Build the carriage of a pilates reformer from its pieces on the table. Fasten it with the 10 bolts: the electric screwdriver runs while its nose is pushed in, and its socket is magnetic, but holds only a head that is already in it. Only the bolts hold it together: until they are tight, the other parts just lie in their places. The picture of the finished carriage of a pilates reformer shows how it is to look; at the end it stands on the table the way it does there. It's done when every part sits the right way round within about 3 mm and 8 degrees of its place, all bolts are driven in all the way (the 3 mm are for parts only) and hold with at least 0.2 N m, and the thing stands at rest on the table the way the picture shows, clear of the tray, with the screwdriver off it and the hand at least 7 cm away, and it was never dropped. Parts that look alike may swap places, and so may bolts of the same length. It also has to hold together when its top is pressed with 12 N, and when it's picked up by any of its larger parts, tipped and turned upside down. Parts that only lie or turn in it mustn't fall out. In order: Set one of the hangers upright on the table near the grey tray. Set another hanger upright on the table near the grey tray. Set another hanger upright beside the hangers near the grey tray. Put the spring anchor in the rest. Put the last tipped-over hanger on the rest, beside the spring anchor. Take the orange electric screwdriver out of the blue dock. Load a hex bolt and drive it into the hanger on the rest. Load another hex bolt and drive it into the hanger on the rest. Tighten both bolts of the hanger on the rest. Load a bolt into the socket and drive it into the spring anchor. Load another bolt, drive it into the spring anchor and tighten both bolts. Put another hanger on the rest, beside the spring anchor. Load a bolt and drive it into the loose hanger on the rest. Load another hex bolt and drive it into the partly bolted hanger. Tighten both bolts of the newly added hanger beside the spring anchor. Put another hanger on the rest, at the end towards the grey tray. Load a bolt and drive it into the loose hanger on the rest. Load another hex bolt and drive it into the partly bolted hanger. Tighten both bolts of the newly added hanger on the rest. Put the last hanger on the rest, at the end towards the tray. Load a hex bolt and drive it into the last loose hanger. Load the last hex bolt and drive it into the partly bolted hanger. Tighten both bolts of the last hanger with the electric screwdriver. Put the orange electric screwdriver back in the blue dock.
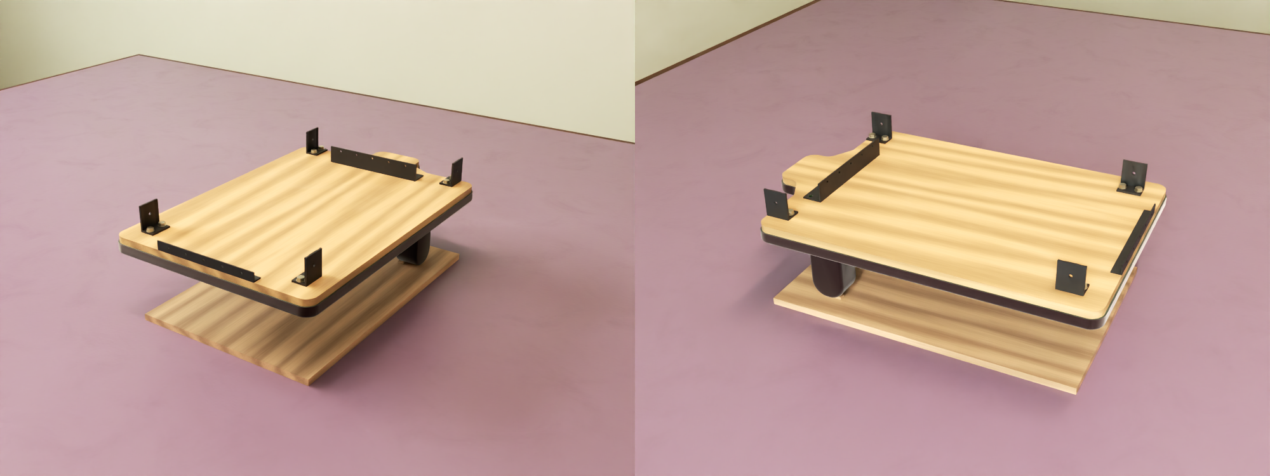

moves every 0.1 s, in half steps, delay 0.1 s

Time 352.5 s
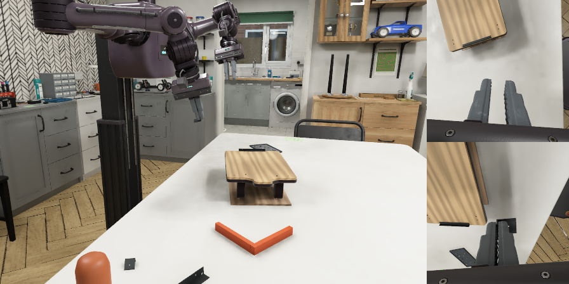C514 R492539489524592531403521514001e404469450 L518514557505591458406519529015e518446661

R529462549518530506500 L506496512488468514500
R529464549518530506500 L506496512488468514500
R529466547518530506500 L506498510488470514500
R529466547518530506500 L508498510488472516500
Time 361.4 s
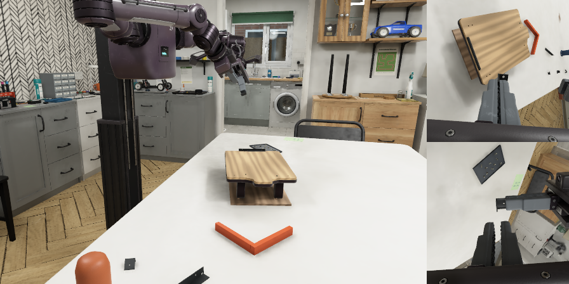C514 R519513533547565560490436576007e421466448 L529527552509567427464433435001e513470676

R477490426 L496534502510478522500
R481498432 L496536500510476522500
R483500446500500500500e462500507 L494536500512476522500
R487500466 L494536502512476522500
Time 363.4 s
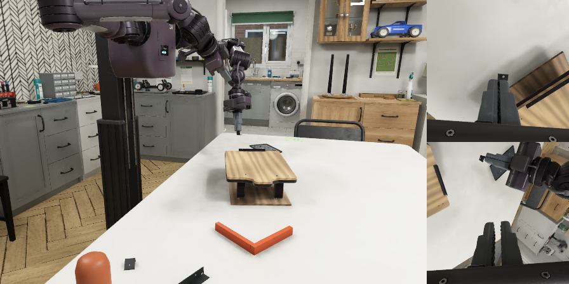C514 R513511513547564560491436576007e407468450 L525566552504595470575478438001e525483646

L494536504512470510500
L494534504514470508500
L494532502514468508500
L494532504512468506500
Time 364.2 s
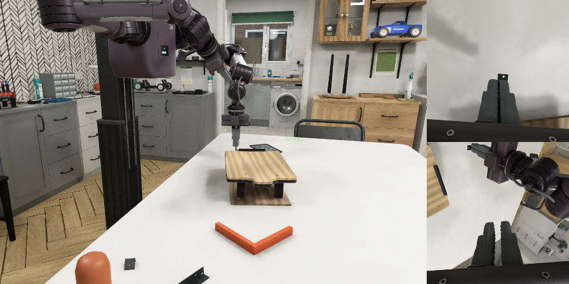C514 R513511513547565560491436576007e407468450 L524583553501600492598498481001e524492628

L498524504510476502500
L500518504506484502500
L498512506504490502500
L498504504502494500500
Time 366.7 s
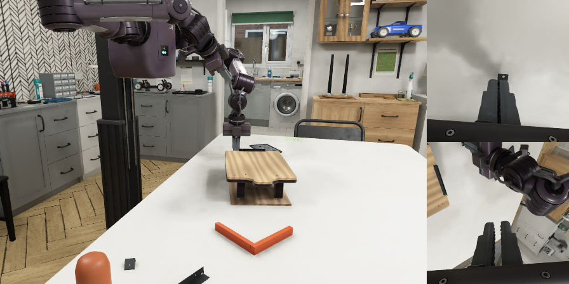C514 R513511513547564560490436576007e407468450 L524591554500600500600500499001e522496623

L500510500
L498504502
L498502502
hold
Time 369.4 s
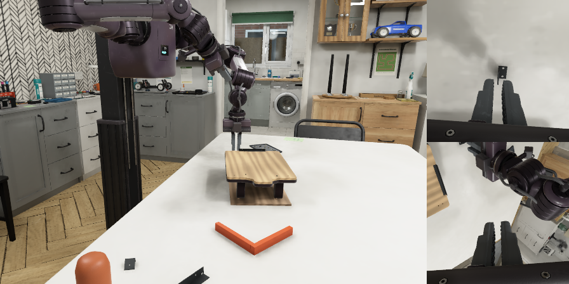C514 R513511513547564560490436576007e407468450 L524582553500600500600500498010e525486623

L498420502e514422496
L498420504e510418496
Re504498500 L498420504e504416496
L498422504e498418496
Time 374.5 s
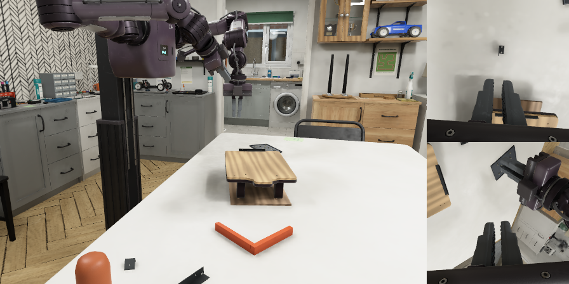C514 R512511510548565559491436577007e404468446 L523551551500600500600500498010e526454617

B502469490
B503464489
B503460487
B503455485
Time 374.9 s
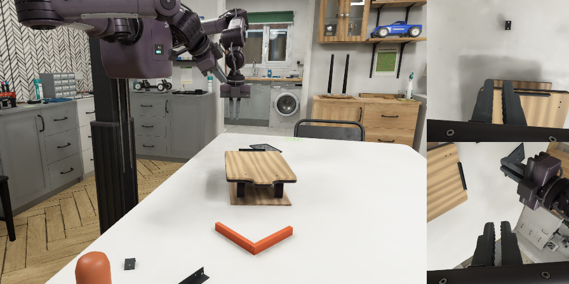C514 R507511493550565558494436577007e397468431 L519551533500600500600500495010e524454598

B503451484
L498498500 B504448483
B504445482
B504442481
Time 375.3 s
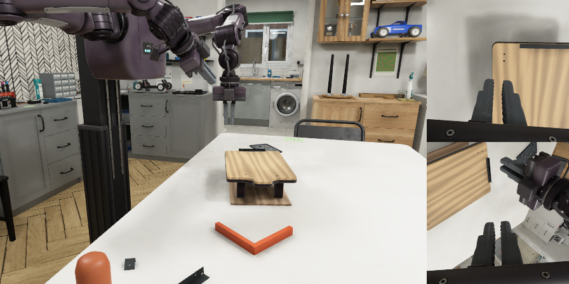C514 R497511467553565556497436577007e384468410 L512551506500600500599500490010e520454570

B503441481
B503441481
B504440481
B504441480
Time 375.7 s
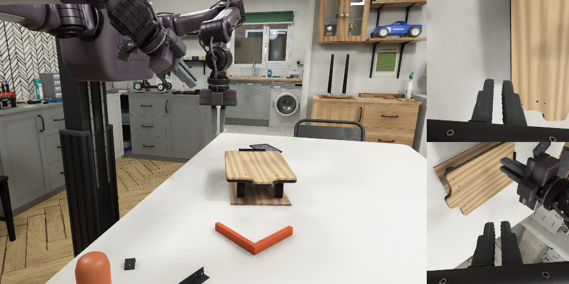C514 R485511437556564552502436577007e368468387 L501551475500600500599500484010e513454539

B504443481
B504444482
B504446483
B503450484
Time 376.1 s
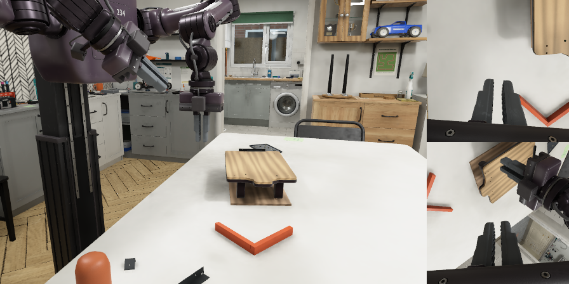C514 R473511412558564549506436577007e356468371 L491551449500600500598500479010e507454516

B503454485
B503459486
B503464488
B502469490
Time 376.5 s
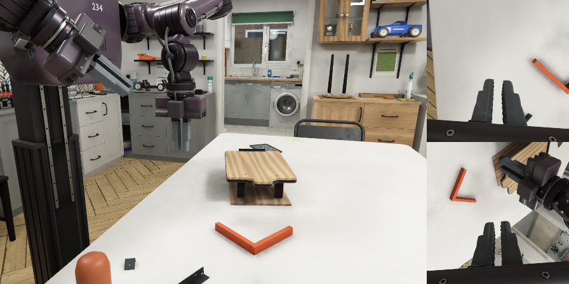C514 R459511387561564546510436576007e339468351 L479551424500600500596500474010e498454488

B502474491
B502480493
B501487496
B500493498
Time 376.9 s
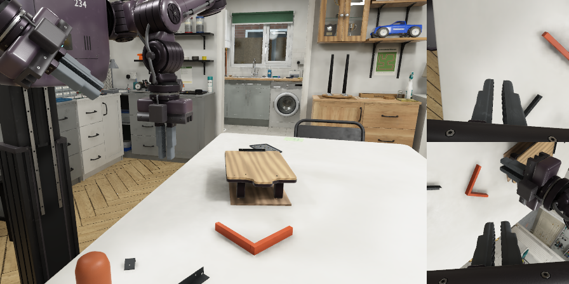C514 R452511376562564545512436576007e332468343 L473551412500600500596500471010e494454477

hold
hold
hold
hold
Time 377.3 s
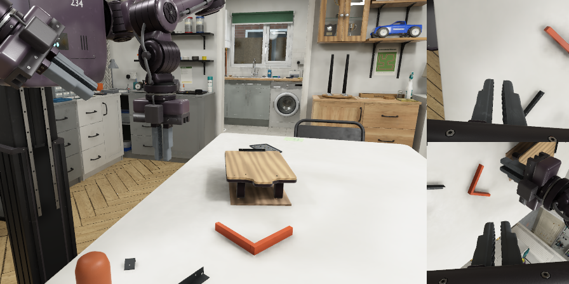C514 R452511375562565545512436576007e332468343 L473551411500600500596500471010e494454477

hold
hold
hold
hold
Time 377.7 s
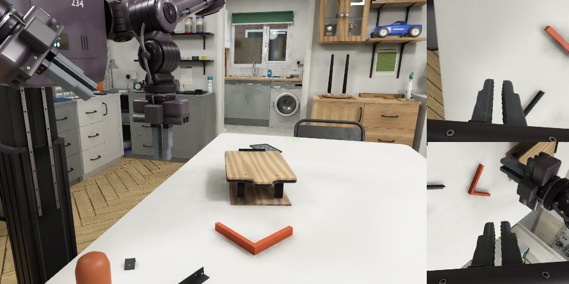C514 R451511375562564545512436576007e332468343 L473551411500600500596500471010e494454476

hold
hold
hold
hold
hold
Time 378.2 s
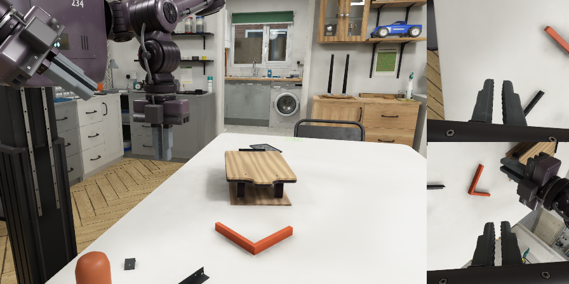C514 R451511375562564545512436576007e332468343 L473551411500600500596500471010e494454477

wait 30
R496504498498500502500
R494510492498500504540
R490522480496502508540
R485536466492502512540
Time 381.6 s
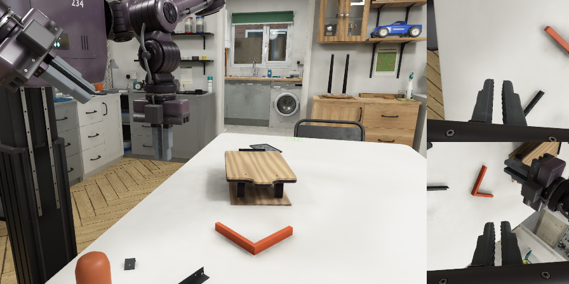C514 R450514372560567543514438577007e332468343 L473551411500600500596500471010e494454477

R479550454490502516540
R475560446488502520540
R473564440486502522529
R473566438486502522500
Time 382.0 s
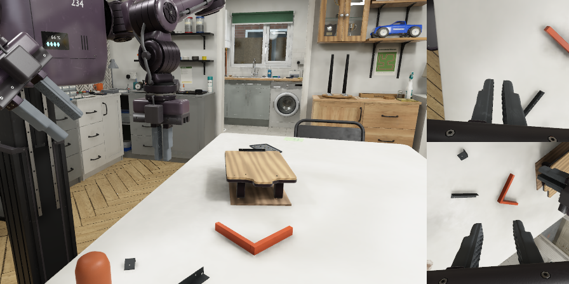C514 R446525362552577538522445581042e334468342 L473551411500600500596500471010e494454477

R473568438484504522500
R473568440484504522500
R473568442486504522500
R473568442486504522500
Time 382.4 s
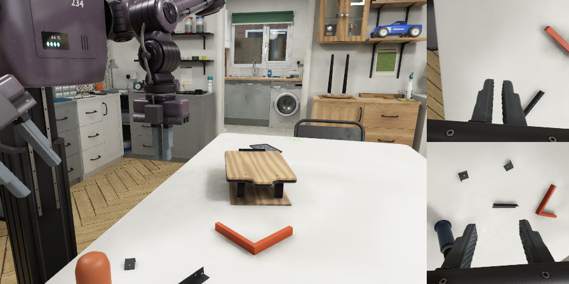C514 R440540348539588528532459585050e339468340 L473551411500600500596500471010e494454477

R473568440484502522500
R473570440484502522500e542498487
R471570443484504520500
R473568442484504520500
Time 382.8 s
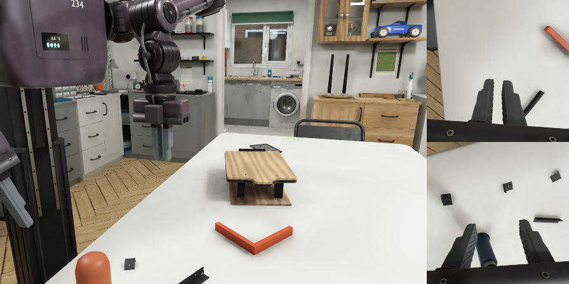C514 R434556334524596518540474588050e347468337 L473551411500600500596500471010e494454477

R473572448484504522500
R477572452484504520500
R479566460484504518500
R483558468486504516500
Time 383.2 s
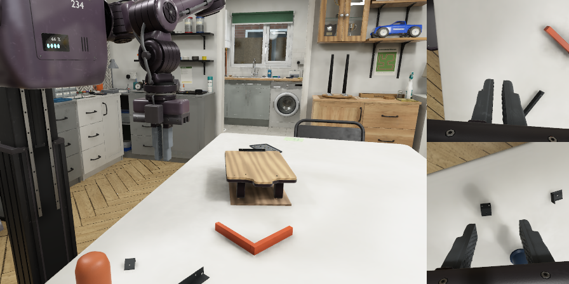C514 R429572322508599507545490589050e357470335 L473551411500600500596500471010e494454477

R488544478490502512500
R494528488494500508500
R496514496496500504500
hold
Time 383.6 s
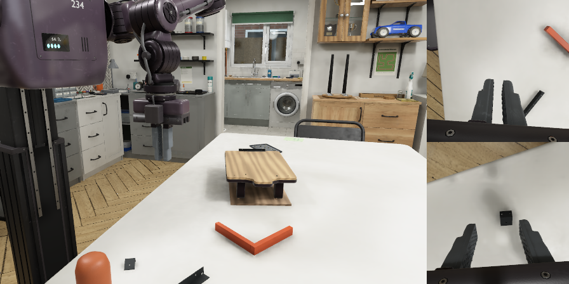C514 R427581318500600501546499589050e365473334 L473551411500600500596500471010e494454477

hold
hold
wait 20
R500498502500500500483
R502504504
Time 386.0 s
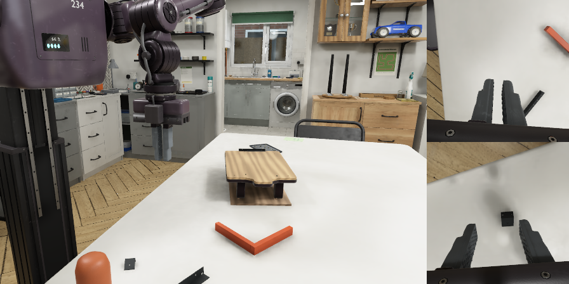C514 R427582317500600500546500589050e365473334 L473551411500600500596500471010e494454477

R504512508
R510526512498502500500
R514542514
R512546514
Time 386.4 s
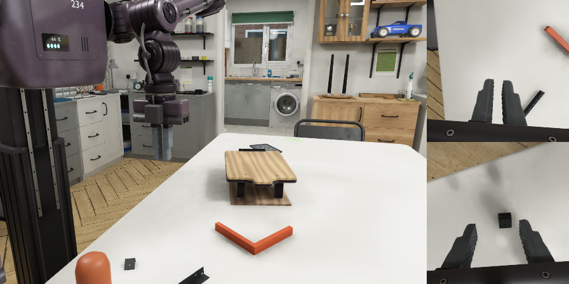C514 R428586319500600500547500588050e369476335 L473551411500600500596500471010e494454477

R508540508
R504530504
R498524502
R498516504
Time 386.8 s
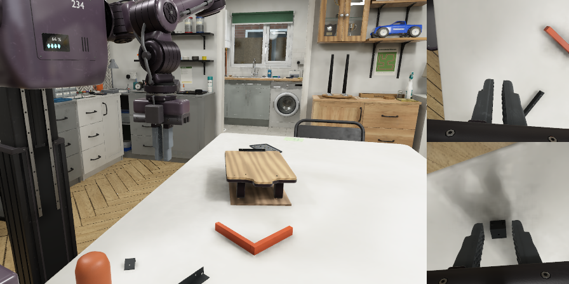C514 R430594320500600500547501588033e372480335 L473551411500600500596500471010e494454477

R500510502e516502504
R500506502
hold
R498500502
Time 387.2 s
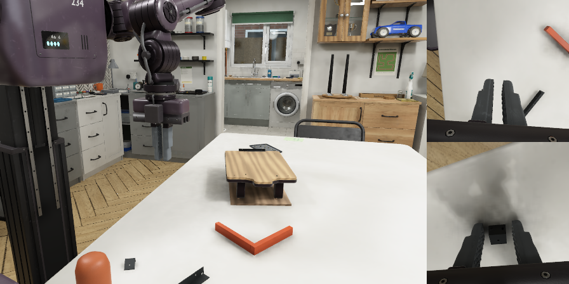C514 R430598320500600500547501588033e374480336 L473551411500600500596500471010e494454477

hold
R500498502500500500467
hold
hold
hold
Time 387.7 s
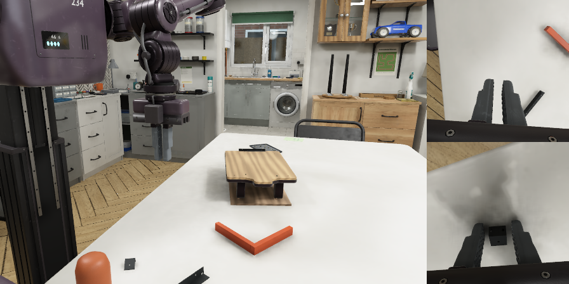C514 R430598320500600500547500588024e374481336 L473551411500600500596500471010e494454477

hold
R498496502
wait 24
R500494502
R500488504
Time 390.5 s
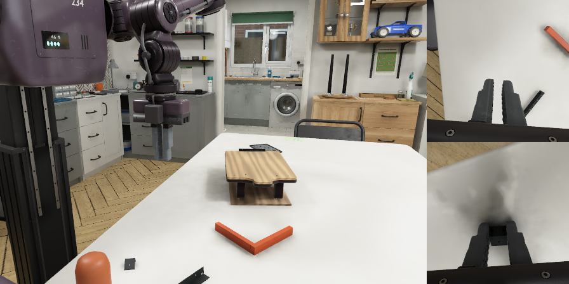C514 R430598320500600500547500588019e374480336 L473551411500600500596500471010e494454477

R502478506500496498500
R502466510502492496500
R506456516506486494500
R510448520508480490500
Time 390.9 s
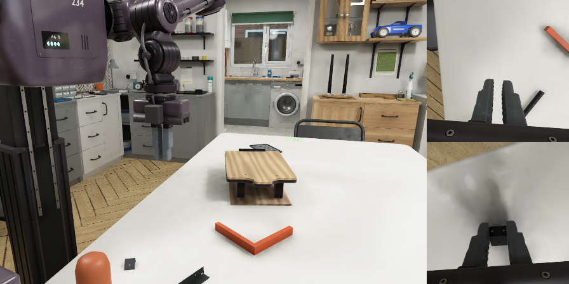C514 R431592321502600501543498590019e370477335 L473551411500600500596500471010e494454477

R512444524510476488500
R515442530510474486500
R519446536510472486500
R523450542510472486500
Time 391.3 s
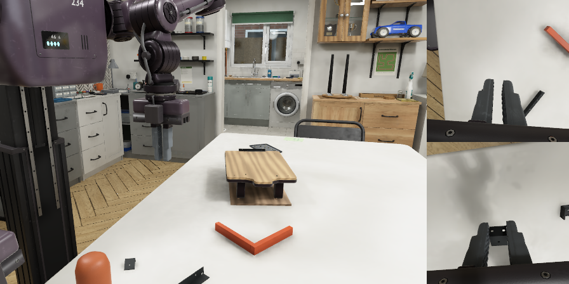C514 R434581326511599509525489596019e363473335 L473551411500600500596500471010e494454477

R527452546508472484500
R527454546508472484500 L500498502500500500505
R527456548508474482500e492488500 L498494502496496500500
R527460550508474482500 L498490502492492502500
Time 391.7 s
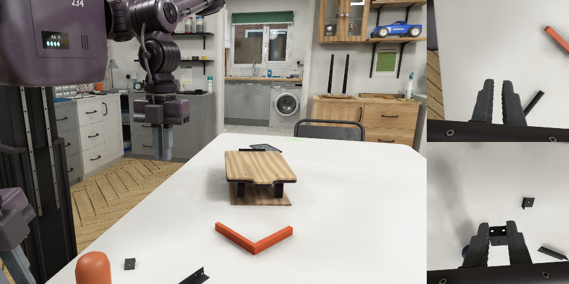C514 R439572335518597517505482598019e360471335 L473551411500600500596500471010e494454477

R527462552506474480500 L500484504488488504500
R525462554504474480500 L502478506484484508500
R525460554504474480500 L502472506480478510500
R529460553504474480500 L502472508476476510500
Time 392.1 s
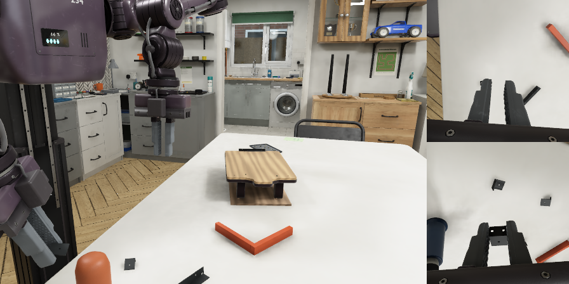C514 R446562347529592527479478595019e356469335 L473547411496599489598502482015e498454487

R529462553504474478500 L504472508476476512500
R531462555504474478500 L506470510478476512500
R531464555504476478500 L506470510478476514500
R529466555502476476500 L508472510478476516500
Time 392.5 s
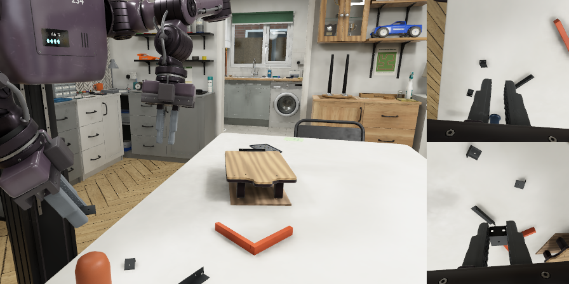C514 R452555357536586535460481590019e355469335 L474541412491596474600508497015e500456500

R529466555500478476500 L508472512478478516500
R529466555500478476500e508496498 L508470512478478516500
R529468555500478474500 L508470512478478518500
R531468553500478474500 L508472514480480520500
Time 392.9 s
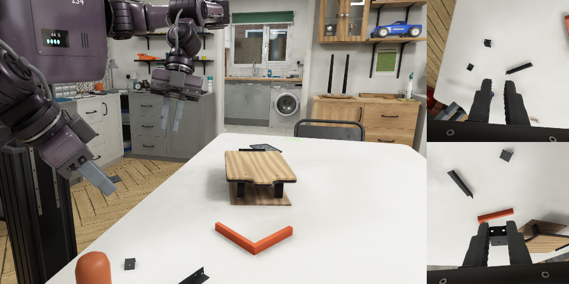C514 R459548369544579542442489581019e356469335 L476535414486589456597521513015e500460517

R531468553500478474500 L510470512480480522500
R529466555500480474500 L508472512480480522500
R527468558498482472500 L508472512480480522500
R527468558498482472500 L508472512480482522500
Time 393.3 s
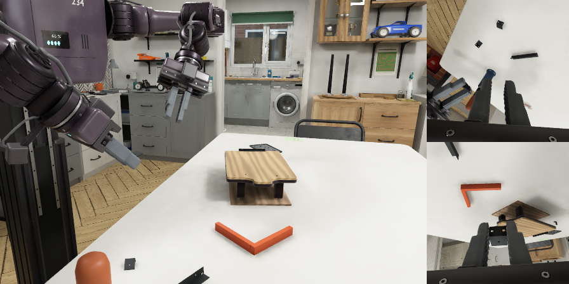C514 R466540382552569551428504569019e358470335 L479528417480577439588541524015e495466535

R529468555498482472500e524498498 L508472514480484524500
R529468555498482472500 L508472514480484524500
R529470555495484470500 L508472512480484524500
R527472556495484470500 L506476508482484526500
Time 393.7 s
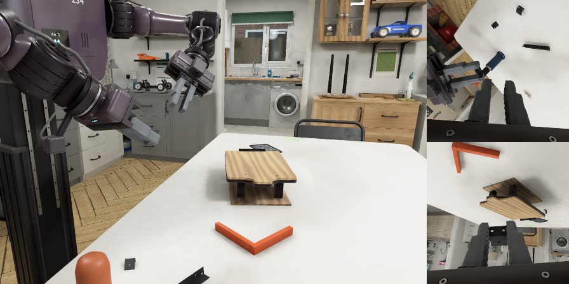C514 R472534393558559556422520559019e361470335 L481523419477565428577558527015e490468544

R525472550496486474500 L504478502482488524500
R521476542496488478500 L504484498484490522500
R515482530498492482500 L504490496490492516500
R508488520500496488500 L500494496494496510500
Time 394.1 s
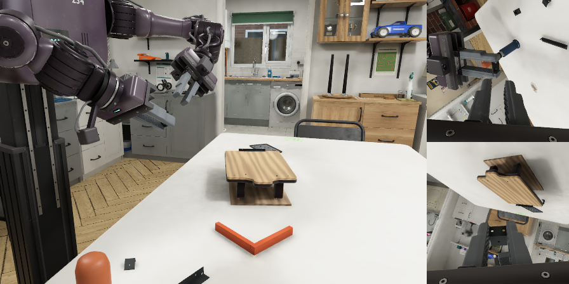C514 R479528404562549561422539549019e367472334 L482518420474549417560575526015e485470551

R502494510 L498496496496498504500
hold
hold
hold
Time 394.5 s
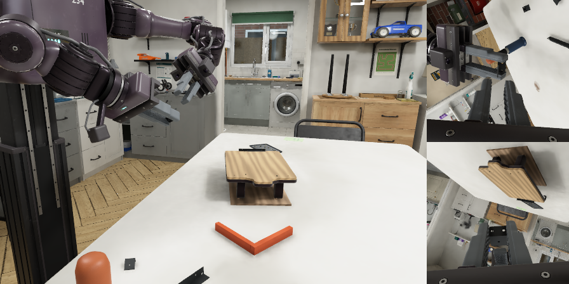C514 R480527406563546562423541548019e368473335 L483517419473547416558578525015e485471551

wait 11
L496500500
L494504494
L492510484
L490516474500500502500
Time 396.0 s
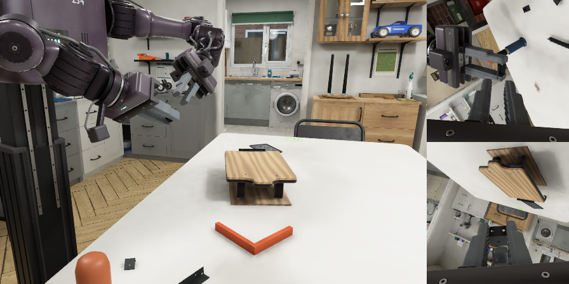C514 R479527406563546562423541548019e368473335 L482519417473547416558578525015e486471550

L487518468
L485518468502500500500
L488516474
L490510480
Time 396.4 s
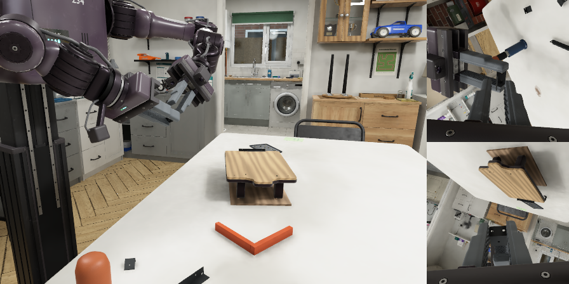C514 R480527406563546562423541548019e368473335 L479523410473547416557578526015e490474543

L492504486
L496502490
hold
L498500498
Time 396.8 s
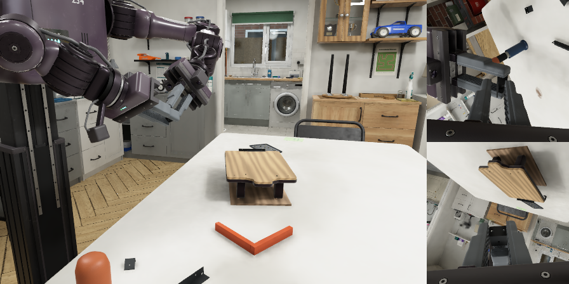C514 R479527406563546562423541548019e368473335 L479524408473547416557578526015e492475541

L498500500500500500485
hold
L498498502
hold
hold
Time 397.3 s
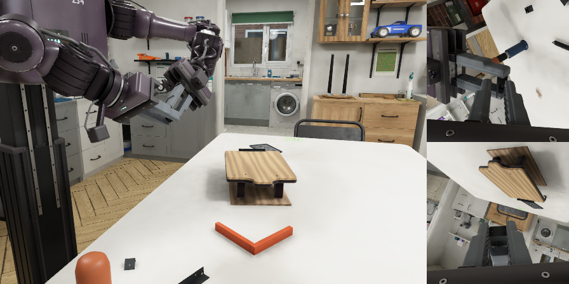C514 R479527406563546562423541548019e368473335 L479524408473547416557578526015e492475540

hold
hold
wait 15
R498498502500498500515
R498498502500498500512
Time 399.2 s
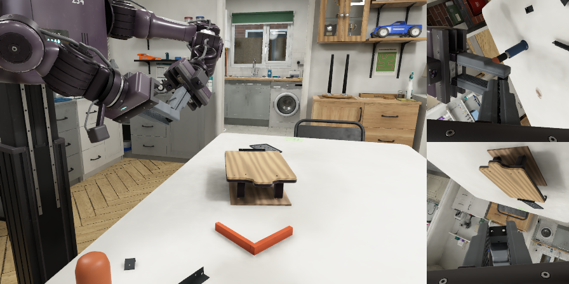C514 R480527406564546562423542548019e368473335 L479524408473547416557578526001e492475540

hold
hold
hold
hold
R496498498
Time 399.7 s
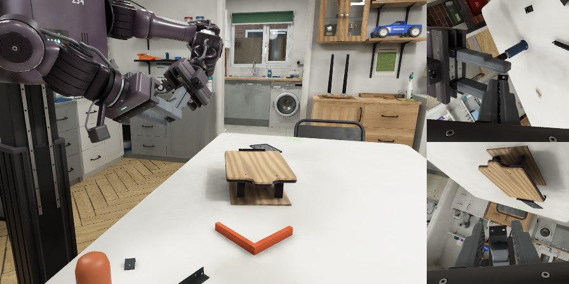C514 R480527406563546562423542548031e368473335 L479524408473547416557578526001e492475540

R494496494
R488494490
R482488486
R474482478 L498498504
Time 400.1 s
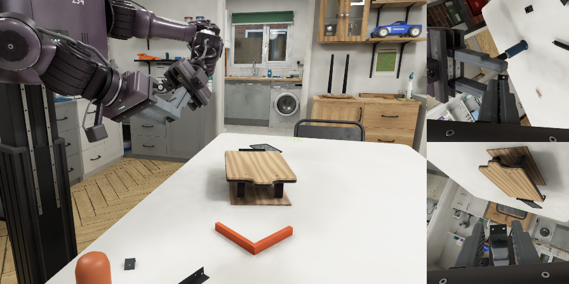C514 R478526404563546562423542548031e365472335 L479524408473547416557578526001e492475540

R465474471 L498498506
R457470461 L502496518502502498500
R451468453 L511494532504502494500
R449472445 L523492550508504490500
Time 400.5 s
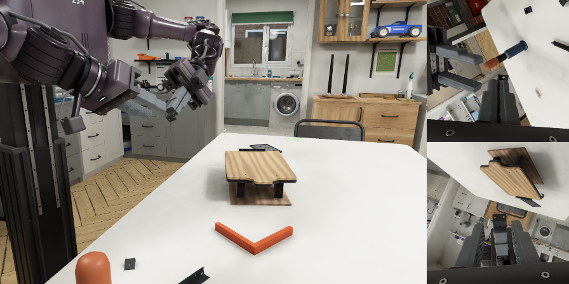C514 R470521397563546562423542548031e351469336 L480524410473549417558577526001e490474544

R451478441 L533496567512506486500
R455488437 L539502581514508484500
R457496433 L544508587514508484500
R461498437 L544512591514508486500
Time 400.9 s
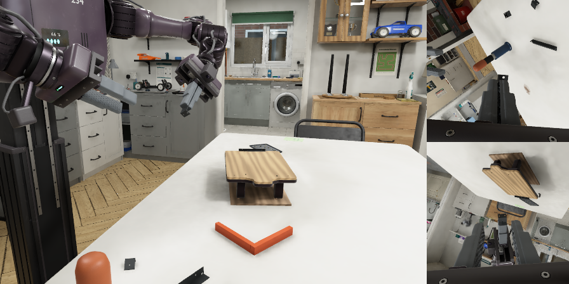C514 R460517383563546562423542548031e338468340 L487524426475558423567568529001e484470553

R467498453 L544516591514508486500
R477500470 L542520589514508486500
R490500484 L542524589516510486500
R496500494 L544526591516510484500
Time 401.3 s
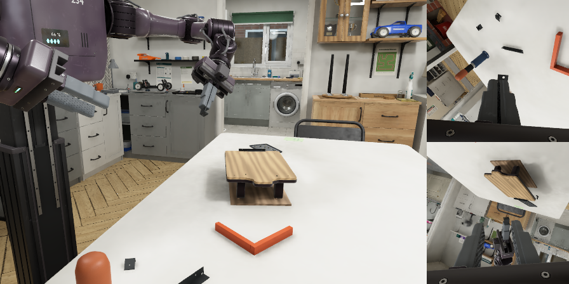C514 R454517373563546562423542548031e334467342 L497528445478568431576557531001e476468561

L544528589516510486500
L542530589516510486500
L540530589516510486500
L540532589516510488500
